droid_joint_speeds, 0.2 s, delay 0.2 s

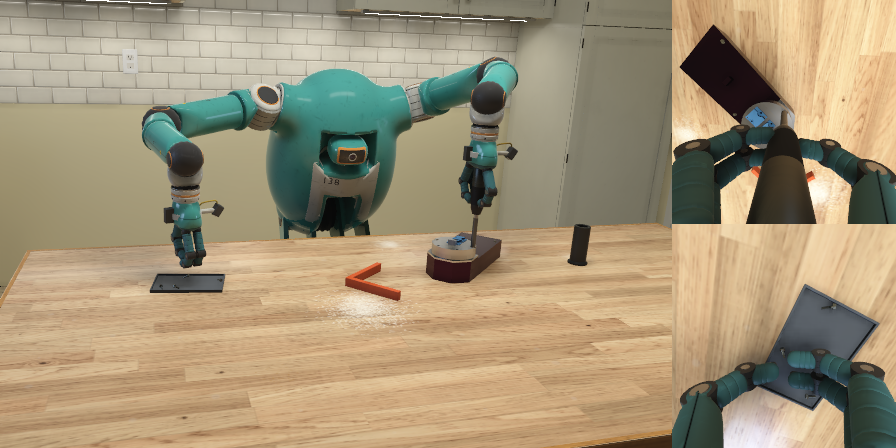R joints 74 79 -49 76 87 -89 -6, 536 -471 35, -6 -1 -100, 94 33 -7, 7, tips 0 -13 128, 12 11 130, -12 11 130. L joints 131 47 -106 61 -61 82 35, 636 157 174, -1 0 -100, 100 -1 -1, 19, tips 0 20 129, 12 -17 129, -12 -15 129. Torso joints 392. Base. Camera 1915 -524 527, -92 26 -28, 26 97 4

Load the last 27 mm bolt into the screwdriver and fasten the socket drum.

[-0.05, -0.05, -0.02, -0.05, -0.03, 0.07, -0.02, 0.92, 0.000, 0.000, 0.000, 0.000, 0.000, 0.000, 0.000, 0.000, 0.000, 0.00, 0.00, 0.00, 0.00, 0.00, 0.00, 0.00, 0.97, 0.000, 0.000, 0.000, 0.000, -0.006, 0.003, 0.000, 0.000, 0.000, 0.000, 0.000, 0.000, 0.00]
